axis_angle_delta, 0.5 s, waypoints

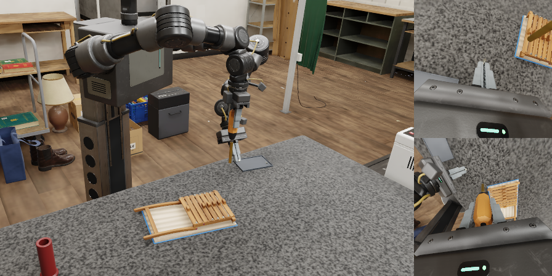R 540 -39 291, -2 -3 -100, 78 -62 0, 31. L 526 55 94, 50 -35 -79, -57 -82 0, 2. Base. Camera 1051 -1158 829, -43 79 -44, 86 50 5

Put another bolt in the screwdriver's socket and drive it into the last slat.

right position: 0.0 0.0 0.1; rotation: -0.63 0.75 0.21 0.1; gripper: 0.0
left position: 1.0 -5.6 0.3; rotation: -0.53 -0.42 -0.74 41.1; gripper: 0.3
base: 0.0 0.0 0.0
